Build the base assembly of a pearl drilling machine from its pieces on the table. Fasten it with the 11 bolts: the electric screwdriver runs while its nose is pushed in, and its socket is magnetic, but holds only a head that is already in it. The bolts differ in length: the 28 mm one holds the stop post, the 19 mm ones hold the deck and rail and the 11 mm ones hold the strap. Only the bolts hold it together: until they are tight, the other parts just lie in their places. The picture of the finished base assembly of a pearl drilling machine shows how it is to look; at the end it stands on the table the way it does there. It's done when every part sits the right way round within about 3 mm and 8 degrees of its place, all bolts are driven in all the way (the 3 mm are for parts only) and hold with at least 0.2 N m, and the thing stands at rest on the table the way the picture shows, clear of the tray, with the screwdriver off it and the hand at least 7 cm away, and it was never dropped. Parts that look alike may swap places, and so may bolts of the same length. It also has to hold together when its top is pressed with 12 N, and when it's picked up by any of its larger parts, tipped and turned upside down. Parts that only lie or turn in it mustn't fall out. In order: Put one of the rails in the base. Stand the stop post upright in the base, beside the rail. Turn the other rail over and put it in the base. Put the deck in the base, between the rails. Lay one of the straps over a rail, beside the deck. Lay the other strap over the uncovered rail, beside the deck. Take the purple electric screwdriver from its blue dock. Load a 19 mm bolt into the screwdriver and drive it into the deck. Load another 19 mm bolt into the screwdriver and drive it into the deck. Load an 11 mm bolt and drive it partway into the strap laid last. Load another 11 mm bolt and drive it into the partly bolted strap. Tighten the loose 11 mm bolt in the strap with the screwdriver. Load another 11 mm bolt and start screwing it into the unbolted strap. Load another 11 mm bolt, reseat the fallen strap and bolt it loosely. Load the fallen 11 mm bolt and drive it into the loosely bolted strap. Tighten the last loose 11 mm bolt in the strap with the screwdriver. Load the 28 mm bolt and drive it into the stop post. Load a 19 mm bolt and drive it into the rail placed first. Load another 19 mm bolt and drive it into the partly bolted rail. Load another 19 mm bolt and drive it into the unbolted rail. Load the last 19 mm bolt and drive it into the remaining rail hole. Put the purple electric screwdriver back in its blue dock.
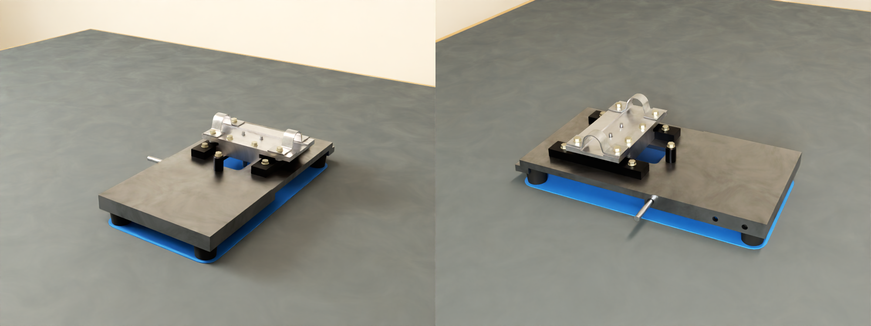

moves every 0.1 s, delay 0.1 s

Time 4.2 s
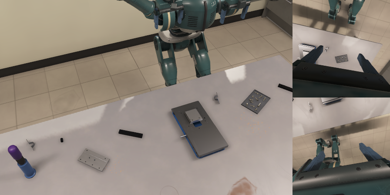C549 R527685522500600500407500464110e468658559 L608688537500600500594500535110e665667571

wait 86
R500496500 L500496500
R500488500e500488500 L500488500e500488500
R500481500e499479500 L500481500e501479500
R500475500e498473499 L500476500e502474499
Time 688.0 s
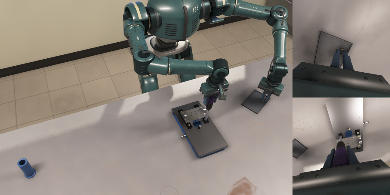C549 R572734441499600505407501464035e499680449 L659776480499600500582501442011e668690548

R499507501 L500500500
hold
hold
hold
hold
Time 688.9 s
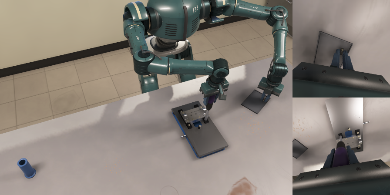C549 R572734441499600505407501464035e499680449 L659776480499600500582500442008e668690548

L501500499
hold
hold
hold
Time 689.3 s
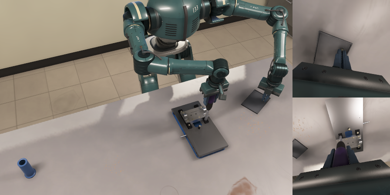C549 R572734441499600505407501464035e499680449 L659775480499600500582500442003e668690548

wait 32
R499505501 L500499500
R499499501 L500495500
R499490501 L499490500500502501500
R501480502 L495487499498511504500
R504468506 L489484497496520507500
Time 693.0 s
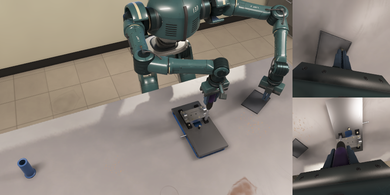C549 R572731441498600506407501464035e499679449 L659773480498600499580501440003e668689549

R509461512 L481483495492530510500
R512459517 L475484494489537511500
R515458522 L472486494487540511500
R517461525 L471487493485541511500
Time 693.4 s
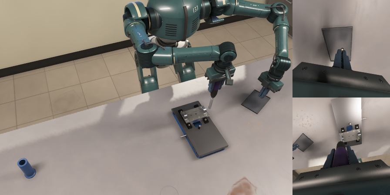C549 R576715447498600506407500464035e503672450 L650765477481598491543500410003e669688553

R518468524 L472488493482540510500
R517476522 L473490493479539509500
R514488518 L473491493477538508500
R510498514 L473491494475537507500e500504505
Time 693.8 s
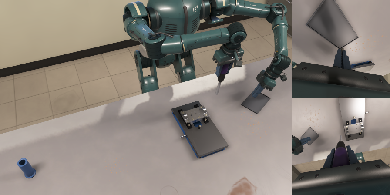C549 R583702457498600506407500464035e511664454 L638760475459590482487475404003e669690556

R506505508 L474490494473536506500
R502507503 L474490494471534505500
R500505500 L473492494469533505500
L473492493467531504500
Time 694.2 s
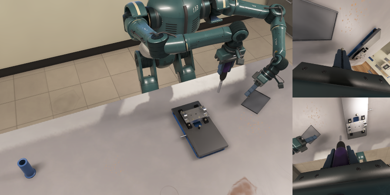C549 R585704460498600506407500464035e513664455 L626756472440576474448439440003e669693558

L474490492465529503500
L475489493464527502500
L475491493462525501500
L474492494461523501500
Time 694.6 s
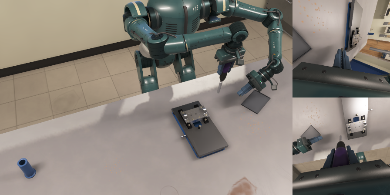C549 R585704460498600506407500464035e513664455 L615752469425557467439421504003e668699558

L473492494460521501500
L473492494459518500500
L472492493458516499500
L471491492457514499500e490526495
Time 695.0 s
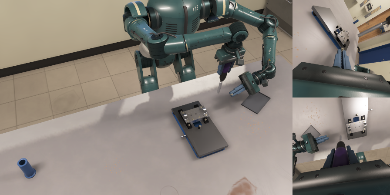C549 R585704460498600506407500464035e513664455 L603748466414535463449442564003e665708558

L471491492459511499500
L473492492463507500500
L475494492472504500500
L478497492482502499500
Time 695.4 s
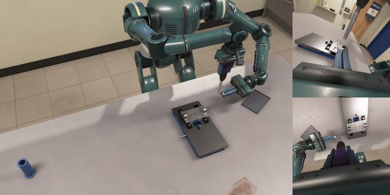C549 R585704460498600506407500464035e513665455 L591745463409513461460489591003e660720555

L483499493491501499500
L488500496497501500500
L494500498
hold
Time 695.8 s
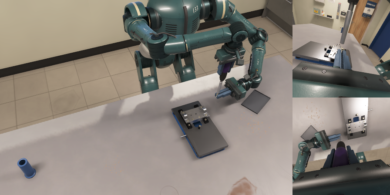C549 R585704460498600506407500464035e513665455 L585744460408509462461500592003e656725552

hold
L500500500
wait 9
R500500501
R499502503
R498505504
R499506503
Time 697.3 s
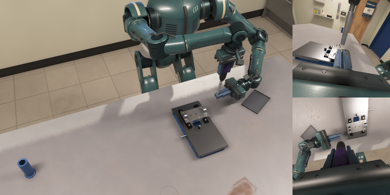C549 R585705460498600506407500463035e513665455 L585744460408509462461500592003e656725552

R500505501
R501504500
R500503499
R500503500
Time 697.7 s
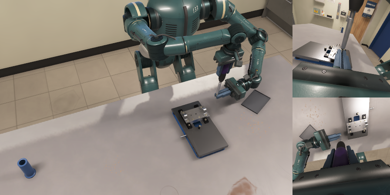C549 R585708461498600506407500464035e513666454 L585744460408509462461500592003e656725552

R499503500
R499504500
R499505500
R499505500
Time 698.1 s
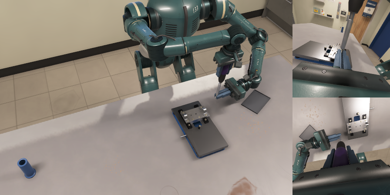C549 R585709461498600506407501464035e512667454 L585745460408510462461500592003e656725552

hold
R499504500
R500504501
R500504501
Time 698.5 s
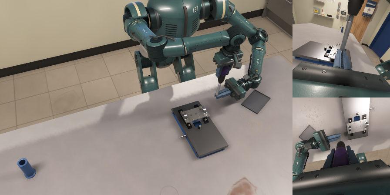C549 R585709461498600506407501464035e512667454 L585745460408510462461500592003e656725552

R500504501
R500505501
hold
R500501500
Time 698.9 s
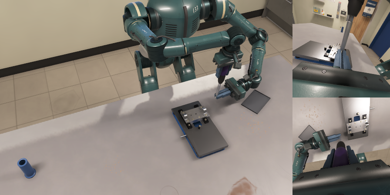C549 R585710461498600506407500464035e512668454 L585745460408510462461500592003e656725552

R501497500
R501498501
hold
hold
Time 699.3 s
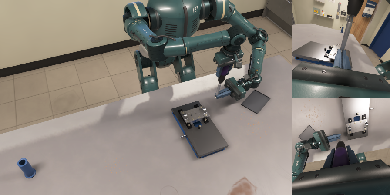C549 R585709461497600506407500464035e513667454 L585744460408510462461500592002e656725552

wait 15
L499499500500500500514
R500500500 L499499500500500500511
hold
hold
hold
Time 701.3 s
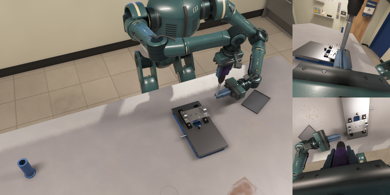C549 R585709461497600506407500464035e513667454 L585744460408510462461500592002e656725552

hold
hold
R498499499 L504500502
R494498497 L510500504
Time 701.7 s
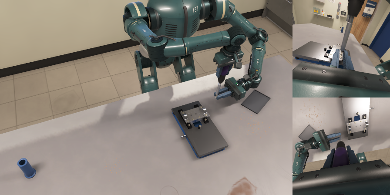C549 R585709461498600507407500464035e513667454 L585744460408510462461500592013e656725552

R488498496 L515497508
R483500496 L518490512
R475506497 L518478515
R467515499 L515467517
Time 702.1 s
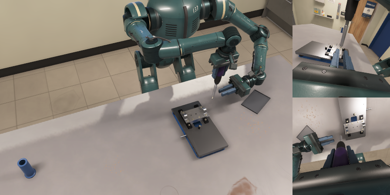C549 R579710459498600506407500464035e508668452 L591741464408510461461500592013e658723556

R467521500 L511460518e514473519
R475523501 L508459518
R485521501 L506462516
R492517502 L504468514
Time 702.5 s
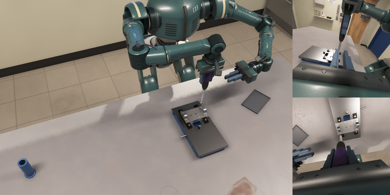C549 R567719459498600506407501464035e495672449 L596724472408510461461500592013e664712564

R497512501 L502476511
R499510501 L501485509
R500506500 L500493506
R500502500
